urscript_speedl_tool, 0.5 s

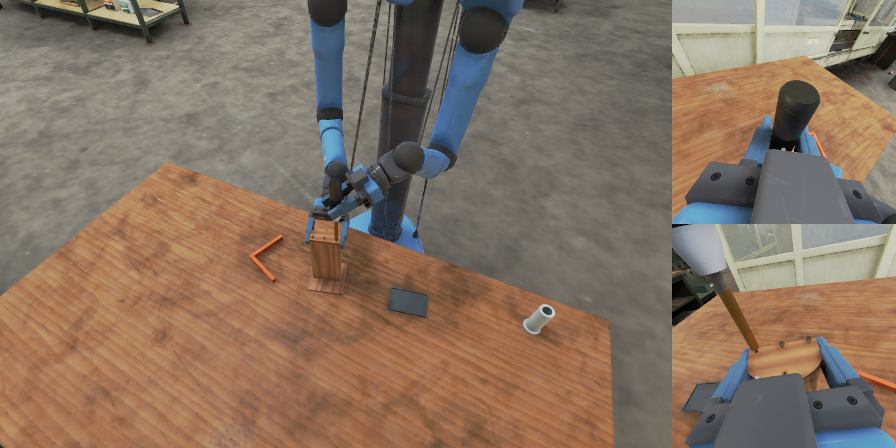R -36 771 598, -16 30 -94, -99 1 16, 86. L -18 617 583, -84 41 -35, -38 -1 92, 35. Base. Camera 1724, -1 76 65, 100 1 0

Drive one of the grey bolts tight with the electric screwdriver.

speedl(in_tool([0.000, 0.000, 0.000, 0.00, 0.00, 0.00]), a=5) # right
rq_move(48) # right
speedl(in_tool([-0.008, 0.000, 0.003, 0.00, 0.00, 0.00]), a=5) # left
rq_move(255) # left
set_base([0.000, 0.000, 0.000])
